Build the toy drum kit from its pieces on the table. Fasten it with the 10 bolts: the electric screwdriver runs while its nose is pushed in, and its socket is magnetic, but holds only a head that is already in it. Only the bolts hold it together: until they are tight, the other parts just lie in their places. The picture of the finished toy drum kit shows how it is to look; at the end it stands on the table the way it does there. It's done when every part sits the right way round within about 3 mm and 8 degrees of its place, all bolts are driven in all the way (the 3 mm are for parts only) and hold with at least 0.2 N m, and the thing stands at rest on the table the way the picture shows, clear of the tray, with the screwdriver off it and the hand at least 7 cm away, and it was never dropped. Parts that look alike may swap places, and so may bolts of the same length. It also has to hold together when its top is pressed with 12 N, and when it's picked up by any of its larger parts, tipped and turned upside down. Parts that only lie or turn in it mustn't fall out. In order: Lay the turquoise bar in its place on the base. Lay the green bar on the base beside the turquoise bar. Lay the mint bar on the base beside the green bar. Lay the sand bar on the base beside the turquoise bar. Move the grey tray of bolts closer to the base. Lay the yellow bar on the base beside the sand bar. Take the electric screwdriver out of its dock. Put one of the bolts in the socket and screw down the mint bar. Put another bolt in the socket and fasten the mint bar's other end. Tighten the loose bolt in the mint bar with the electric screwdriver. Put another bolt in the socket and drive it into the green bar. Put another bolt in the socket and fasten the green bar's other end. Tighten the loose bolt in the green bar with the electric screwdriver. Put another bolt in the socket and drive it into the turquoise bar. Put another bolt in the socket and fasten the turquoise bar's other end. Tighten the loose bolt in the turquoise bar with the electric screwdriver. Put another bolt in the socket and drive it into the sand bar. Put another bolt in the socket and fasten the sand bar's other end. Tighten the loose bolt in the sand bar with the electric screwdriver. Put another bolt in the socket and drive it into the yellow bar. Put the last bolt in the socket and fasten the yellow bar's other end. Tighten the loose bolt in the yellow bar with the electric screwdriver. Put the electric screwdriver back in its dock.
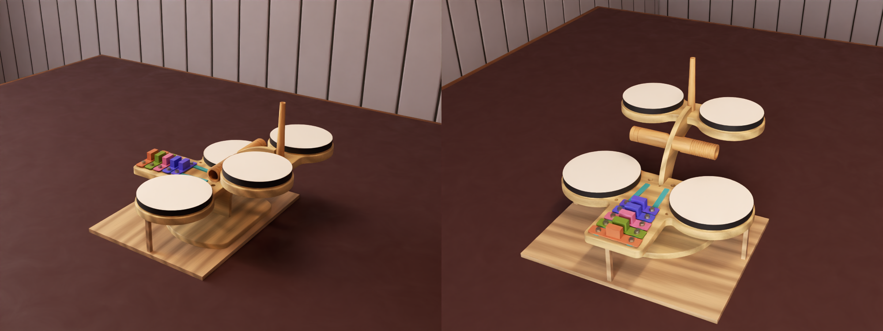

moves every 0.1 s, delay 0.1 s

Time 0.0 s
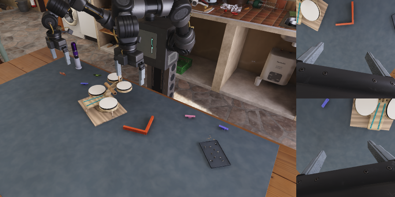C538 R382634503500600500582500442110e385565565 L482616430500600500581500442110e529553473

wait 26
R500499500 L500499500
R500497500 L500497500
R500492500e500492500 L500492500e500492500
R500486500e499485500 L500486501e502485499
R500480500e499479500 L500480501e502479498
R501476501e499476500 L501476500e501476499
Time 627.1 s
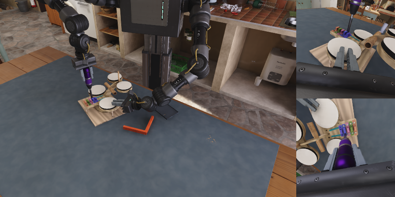C538 R418653487500600500419500442035e379549519 L451682473408522533534500594009e563627475

hold
R500500500
hold
hold
R500501500
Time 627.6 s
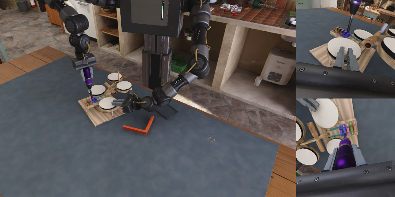C538 R418653487500600500419500442035e379549519 L451682473408522533534500594009e563627475

R500503501
R500505501
R499508500
R499508500
R499507500
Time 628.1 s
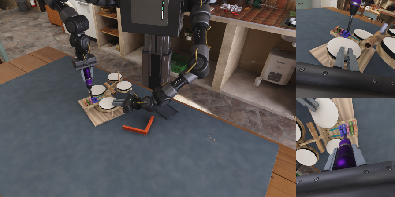C538 R418654487500600500419500442035e379550518 L451682473408522533534500594009e563627475

hold
hold
hold
hold
hold
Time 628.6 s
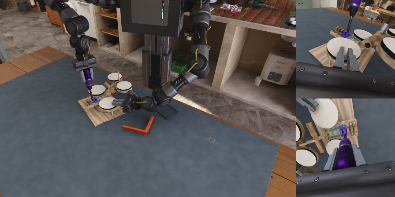C538 R418655487500600500419500442035e379550518 L451682473408522533534500594009e563627475

hold
hold
hold
hold
hold
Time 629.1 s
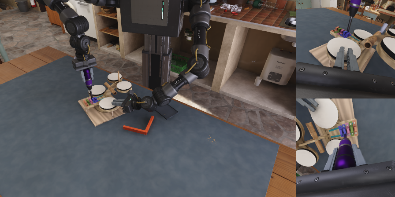C538 R418655487500600500419500442035e379551518 L451682473408522533534500594009e563627475

hold
hold
hold
hold
hold
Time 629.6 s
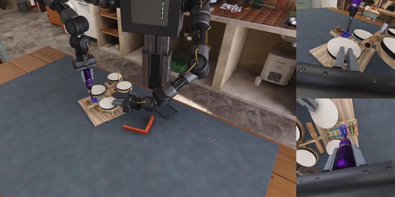C538 R418655487500600500419500442035e379551518 L451682473408522533534500594009e563627475

hold
R499503500500500500500
hold
hold
hold
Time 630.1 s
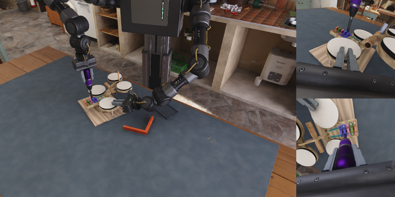C538 R418655487500600500419500442035e379551518 L451682473408522533534500594009e563627475

hold
hold
hold
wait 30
R500500500
R500497500
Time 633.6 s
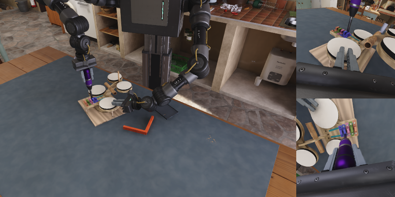C538 R418655487500600500419500442035e379550518 L451682473408522533534500594009e563627475

R500494500
R499491500
R499484500
R501480500500501500500 L502502500
R506483498500506500500 L508496499
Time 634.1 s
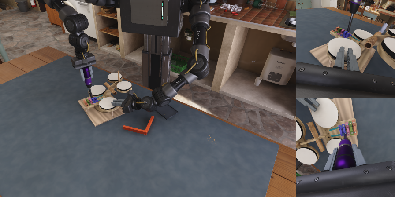C538 R418650487500600500419500442035e378547520 L451682473408522533534500594009e563627475

R510489496500512500500 L514490496501499498500
R515493494500517500500 L520486494505498495500
R518493494500520500500 L522488495511496490500
R519492495500521500500 L523496498520493483500
R518492495500521500500 L523503500527489478500
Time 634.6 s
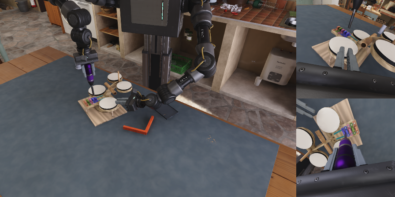C538 R424646484500600500407500464035e383545517 L459678471409528532529487595009e574621472

R517492494500521500500 L523507500531486474500
R517492494500520500500 L523508500531484473500
R518492494500520500500 L524507499530481474500
R518492495500521500500e514495491 L526507501529479474500
R519492495500521500500 L526506501528477474500
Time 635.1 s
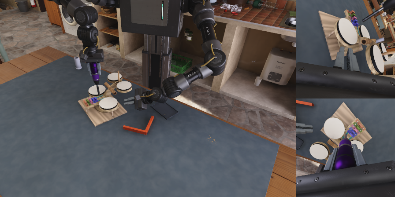C538 R433642481500600500400500500035e389544512 L471682471419551528486436576009e583616470

R519492494499521500500 L525505500527476474500
R519493494500521500500 L524507501526474475500
R517493494500521500500 L524507500524473476500e506492496
R517493495500521500500 L524507499522471476500
R517493495500521500500 L525506499521469476500
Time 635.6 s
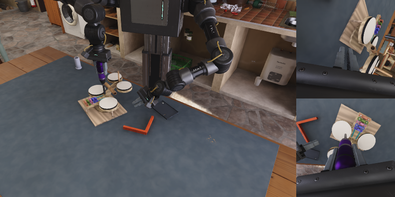C538 R442639478500600500407500536035e396543508 L484685471434571523433430525009e587613469

R517492495500521500500 L525505500520467477500
R516493494500520500500 L526506500518467478500
R516494494500519500500e514497494 L526506499516466479500
R515496495500518500500 L526506500515464479500
R511501496499514500500 L526506500513463480500
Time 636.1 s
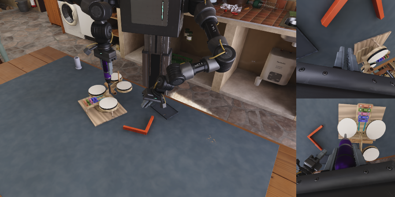C538 R450636476500600500425500567035e402543504 L497688470454587516416463460009e588611468

R507506497499509500500 L526506500511462480500
R503510498500504500500 L525506500509461480500e492496497
R502511499 L524505500507461481500
R501508500 L525505500505460482500e490494496
R500503500 L526505500504459483500e488485491
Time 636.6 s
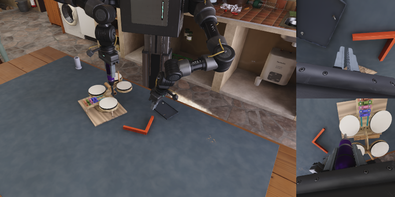C538 R453640474500600500433500575035e405547502 L510691470477597508456496410009e584610467

L525504500501460485500e484474486
L524504500499462486500e481474487
L518508500499470489500e483483491
L513514499499480492500
L507518500500490496500
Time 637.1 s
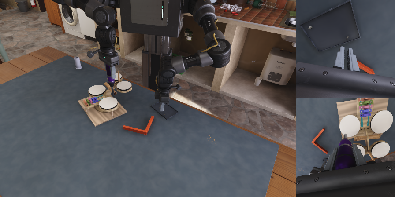C538 R453641474500600500433500575035e404547502 L520693470496600501512501401009e579601463

L503518501500496499500
L501513501500499500500
hold
R500499501
hold
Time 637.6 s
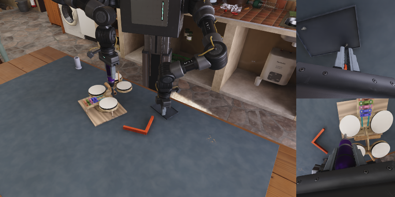C538 R453641474500600500433500574035e404547502 L522700470500600500522500402009e577605464

hold
hold
hold
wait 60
L504500502
L509501503
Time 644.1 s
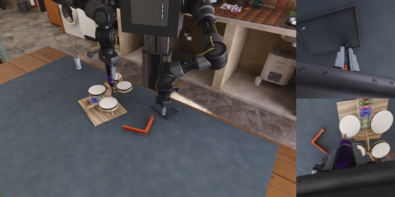C538 R453641474500600500433500574035e404547502 L522700470500600500522500402009e577605464

L512503503
L511504502
L507506502
L503507501
L501506500
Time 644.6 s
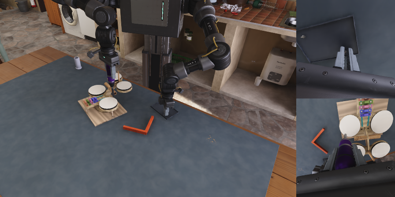C538 R453641474500600500433500574035e404547502 L527703471500600500522500402009e581607465

hold
hold
L500499501500500500497
hold
hold
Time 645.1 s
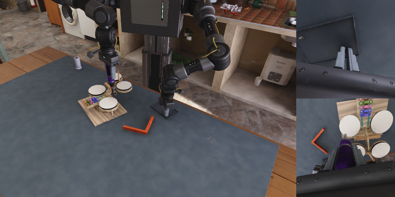C538 R453641474500600500433500574035e404547502 L527704471500600500522500402007e581607465

L500500500
hold
L503500501
L507499503
L510499505e508496501
L511500506
L508500504
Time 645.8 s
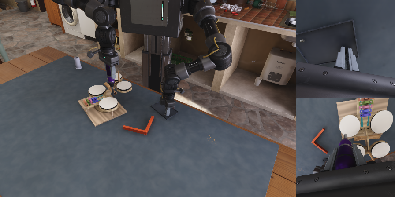C538 R453641474500600500433500574035e404547502 L529703472500600500522500402007e584606466

L504501502500500500505
hold
hold
hold
hold
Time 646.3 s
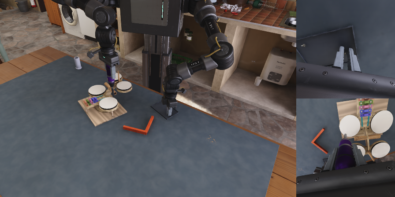C538 R453641474500600500433500574035e404547502 L531704473500600500522500402012e585606466

L499499501500502500500
L497499500500505500500
L495499500500508500500
L494500500500509500500
L494500500500509500500
L494499499500509500500
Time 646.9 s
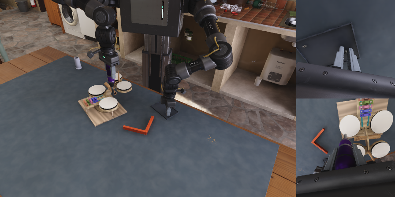C538 R453641474500600500433500574035e404547502 L529704473500600500511500401012e582606465

L494499499499509500500
L494500500499509500500
L496501500500506500500
hold
hold
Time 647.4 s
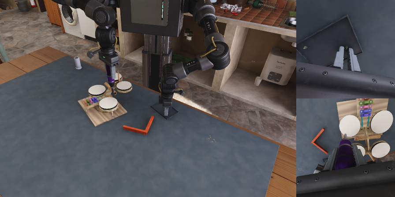C538 R453641474500600500433500574035e404547502 L526704473500600500498500400012e580606465

L500500501
hold
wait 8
L500500500500500500497
L500500500500500500507
L500500501500500500507
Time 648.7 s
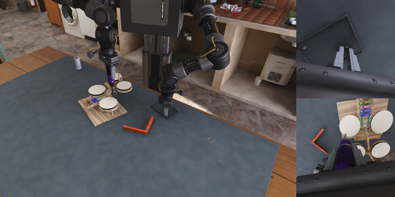C538 R453641474500600500433500574035e404547502 L526704473500600500498500400007e580606465

L500500501500500500507
hold
hold
L500500500500500500497
hold
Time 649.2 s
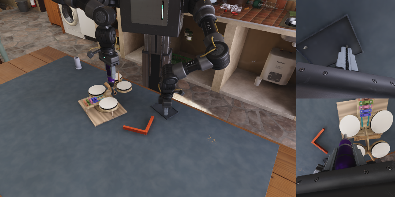C538 R453641474500600500433500574035e404547502 L526704473500600500498500400002e580606465

hold
hold
hold
L500500500500500500507
hold
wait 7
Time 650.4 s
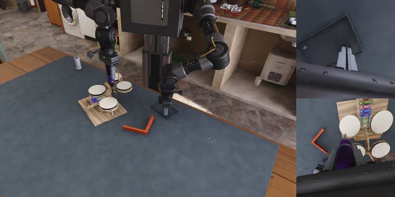C538 R453641474500600500433500574035e404547502 L526704473500600500498500400003e580606465

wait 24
L500495500500501500490
L500487500
L496481500500505502500
L491481501501513505500
L484485501502524509500
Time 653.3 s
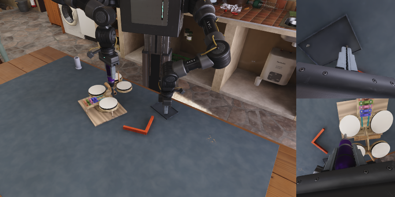C538 R453641474500600500433500574035e404547502 L525698473498600500492500400002e581602464

L479490500502532513500e510491498
L475493499500537516500
L472494499498539517500
L472494499496539518500
L472493499495539519500
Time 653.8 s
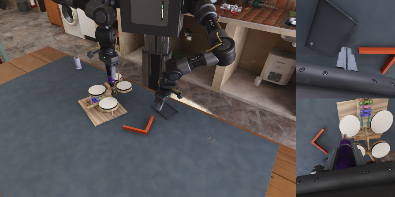C538 R453641474500600500433500574035e404547502 L513694473477597508439492421002e585600463

L472493499493538520500
L472493499490537520500e504500501
L473493500488536521500
L473492499486535522500
L473493499485534522500
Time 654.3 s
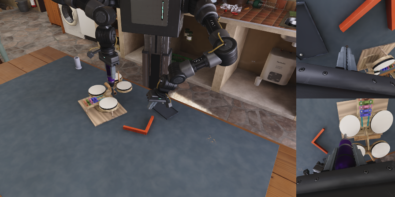C538 R453641474500600500433500574035e404547502 L499690472453587517413457477002e587601464

L473493499483533522500
L473493500482531523500
L473493500480530524500e494506501
L473492500478528524500
L473491499477527525500
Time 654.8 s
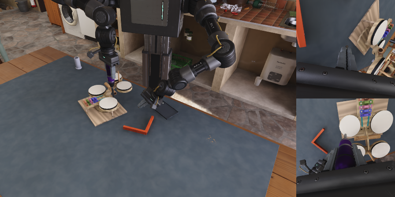C538 R453641474500600500433500574035e404547502 L485687472433570524441430539002e584603464

L474492499476525525500
L474492498475523526500
L474492499473521526500
L474492499472520526500
L474491499471518526500
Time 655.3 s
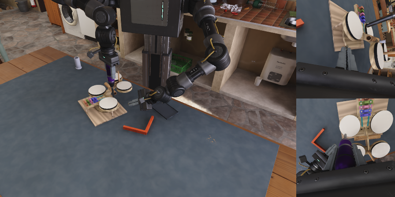C538 R453641474500600500433500574035e404547502 L472683471417548529496444583002e578610466

L476491499471516527500
L477492499473513525500
L478494501477509521500
L478496503483506515500
L479499505490503509500
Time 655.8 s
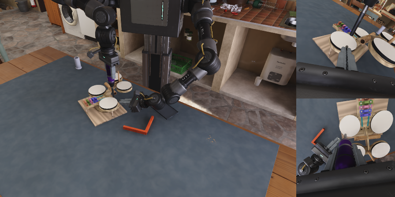C538 R453641474500600500433500574035e404547502 L460679470409526533532492595002e568617469

L480501505495501505500
L482503506
L486503505
hold
hold
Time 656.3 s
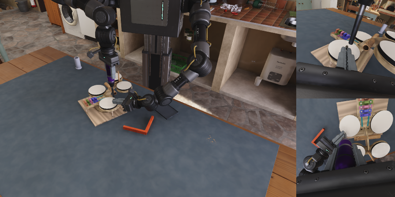C538 R453641474500600500433500574035e404547502 L451680473408523533534500594002e561621472

hold
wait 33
R499500499
R497503497
R496504496
R497503497 L500499500
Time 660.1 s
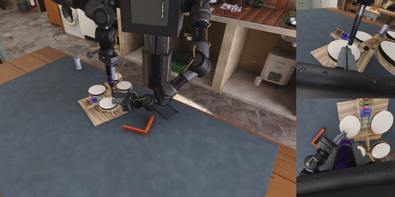C538 R452642473500600500433500574035e404548502 L451680473408523533533500594002e561621472

R498502499
R499501500
R500501500
R500501500
R500501501500494500500
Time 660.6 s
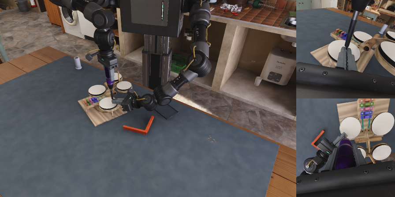C538 R452643473500600500433500574035e404549502 L451680473408523533533500594002e561620471

R500500501500484500500
R500500501500477500500
R500500501500474500500
R500501501500474500500e503494500
R499501501499474500500
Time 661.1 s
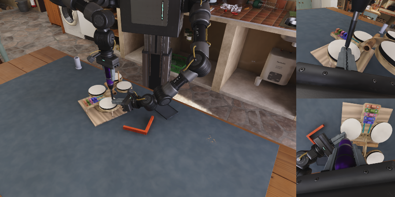C538 R452644473500600500413500549035e404547502 L451680473408523532533500594002e561620471

R499500501499474500500
R499500501500474500500
R500500500500474501500
R500501500500474501500
R500500500500474500500
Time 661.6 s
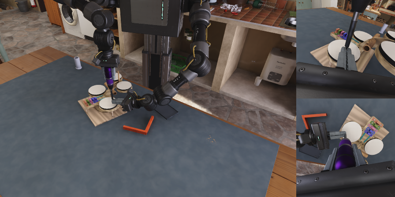C538 R451644473500600500400500506035e405545502 L451680473408523532533500594002e561620472

R500500501500474500500
R500501501499474500500e504494500
R500501501499474500500
R500500500500474500500
R500500500500474500500
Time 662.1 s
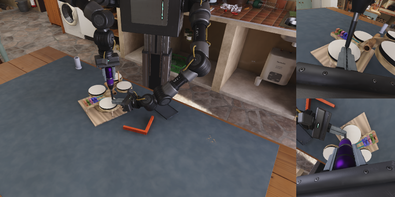C538 R451644473501600500408500461035e407543502 L451680473408523533533500594002e561620472

R500500500500481500500
R500500500500491500500
hold
hold
hold
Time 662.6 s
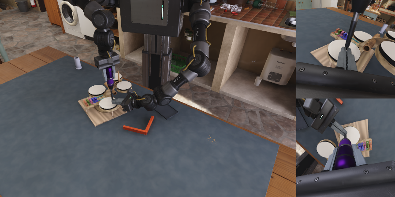C538 R451644473500600500419500442035e407542502 L451680473408523533533500594002e561620472

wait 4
R500500501
hold
R500500501500508500500
R501500501500518500500
R501500501500524500500
R501500500500526500500
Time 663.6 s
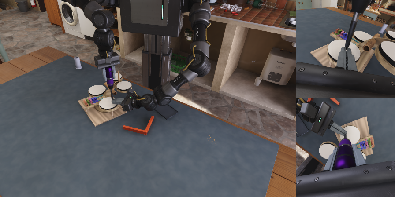C538 R451644473500600500410500456035e407542502 L451680473408523533534500594002e561620472

R501499500500526500500e498503500
R500499500500526500500
R501499501500526500500
R500499501500526500500
R501499501500526500500
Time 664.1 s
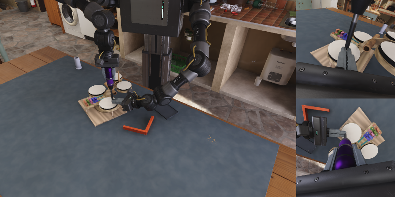C538 R451644473500600500400500504035e405546502 L451680473408523533534500594002e561620472

R501499500500526500500e499503500
R501499500500526500500
R501499500500526500500
R501499500500526500500
R500499500500526500500
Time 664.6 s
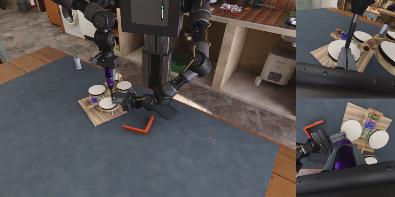C538 R452644473500600500412500548035e405548502 L451680473408523533533500594002e562620471

R500499500500526500500e498502500
R500499500500525500500
R501499500500518500500
hold
hold
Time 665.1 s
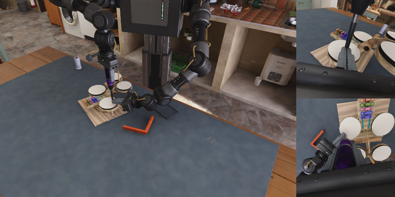C538 R452644473500600500434500575035e404549502 L451680473408523533533500594002e561620471

hold
hold
hold
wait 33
L500500501500500500514
L500500501500500500508
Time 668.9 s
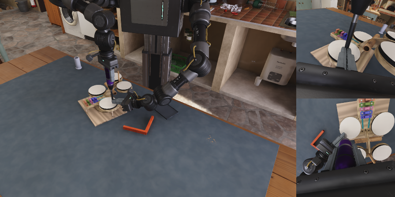C538 R452644473500600500433500575035e404549502 L451680473408523533533500594001e561620472

hold
hold
R500496501
R499491501
R498487502499496500500
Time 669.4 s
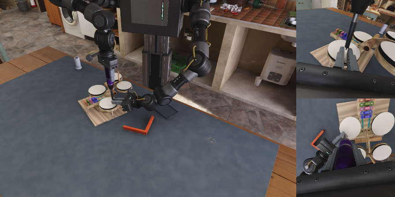C538 R452644473500600500433500575035e404549502 L451680473408523533533500594009e561620472

R495489503499490500500
R491494506500483500500 L500500500
R487498508501477500500 L500502500
R485499508500473500500e489493508 L500503500
R485500509500471500500 L500504501
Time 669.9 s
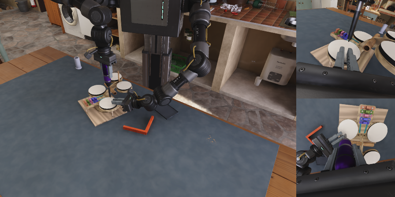C538 R447641476500600500414500550035e399545505 L451680473408523533533500594009e561621472

R486500509500471500500 L500504501
R486501509500471500500 L500504501
R485500507500470500500 L500504500
R485500508500471500500 L500504500
R485500509500471500500e490494509 L501503500
